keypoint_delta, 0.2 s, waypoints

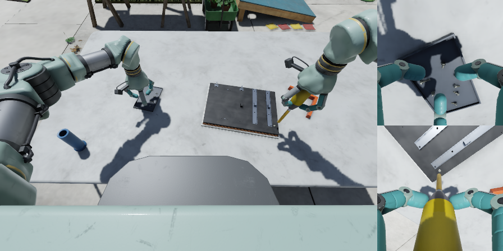R 361 442 353, -1 100 -1, 98 1 21, 28, tips 0 -24 132, 18 11 132, -18 11 132. L -207 577 495, 0 100 0, -99 0 15, 43, tips 0 29 132, 25 -15 133, -26 -15 133. Base. Head 0 59. Camera 1369, 0 86 52, 100 0 0

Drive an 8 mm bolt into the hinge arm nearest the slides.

R499499501516500501488499495t501520486i472483473m523486480 L500500500505500499496500500t500496500i497502500m503502500 B500500500
